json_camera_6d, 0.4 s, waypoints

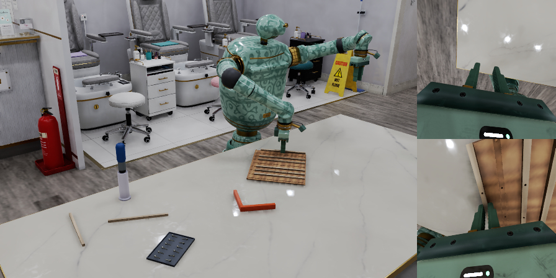R 357 51 1976, 4 87 50, -22 49 -84, 8. L 797 -323 2211, 0 93 37, -79 23 -57, 30. Base. Camera 816, 0 -93 -38
{"right": {"position": [0.357, 0.051, 1.976], "rotation": [0.975, 0.079, -0.206, -0.218, 0.494, -0.842], "gripper": 0.008}, "left": {"position": [0.797, -0.323, 2.211], "rotation": [0.613, 0.292, -0.734, -0.790, 0.229, -0.569], "gripper": 0.030}, "base": [0.000, 0.000, 0.000]}

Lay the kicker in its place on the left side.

{"right": {"position": [0.355, 0.052, 1.973], "rotation": [0.975, 0.083, -0.206, -0.220, 0.487, -0.845], "gripper": 0.000}, "left": {"position": [0.797, -0.323, 2.211], "rotation": [0.613, 0.293, -0.734, -0.790, 0.229, -0.569], "gripper": 0.030}, "base": [0.000, 0.000, 0.000]}
